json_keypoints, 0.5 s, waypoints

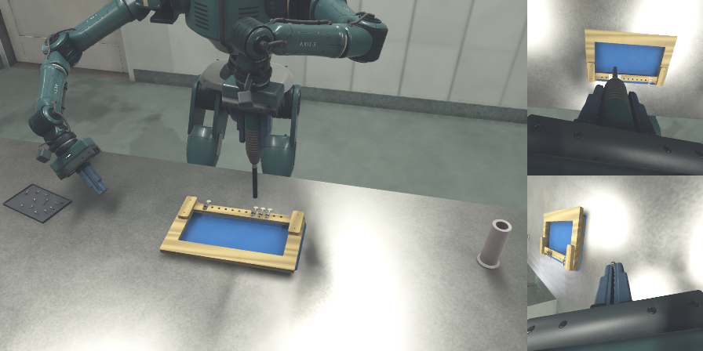R 527 -217 68, 25 68 -69, 40 -72 -56, 2. L 551 183 291, -1 0 -100, -14 -99 0, 36. Base. Camera 1361 393 832, -77 -18 -61, -23 97 0
{"right": {"points": [496.7, -298.2, 150.5, 522.9, -209.0, 73.8, 531.5, -224.8, 61.5]}, "left": {"points": [551.4, 182.9, 410.6, 546.9, 155.4, 290.6, 554.7, 210.5, 290.6]}, "base": [0.0, 0.0, 0.000]}

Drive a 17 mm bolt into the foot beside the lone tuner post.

{"right": {"points": [477.5, -222.2, 119.5, 508.3, -113.6, 77.5, 524.9, -122.7, 71.0]}, "left": {"points": [538.4, 92.7, 397.4, 536.4, 82.5, 277.5, 539.3, 103.0, 277.4]}}
